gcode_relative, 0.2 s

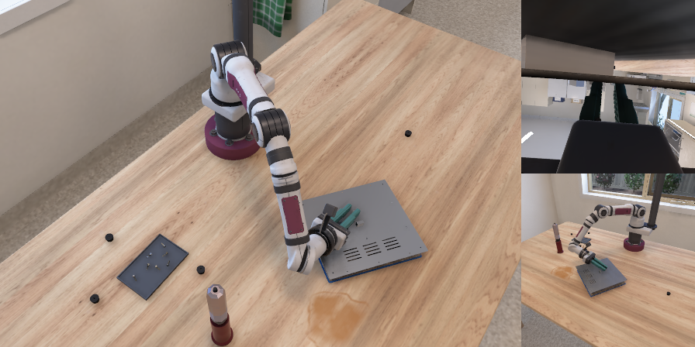R 423 -40 51, 0 94 -34, -100 0 -1, 13. Camera 638 -694 986, -39 50 -77, 78 62 1

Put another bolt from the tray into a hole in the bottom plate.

G91 G1 X-13.9 Y-20.5 Z10.3 A-4.4 B0.7 C-0.6 S21.5
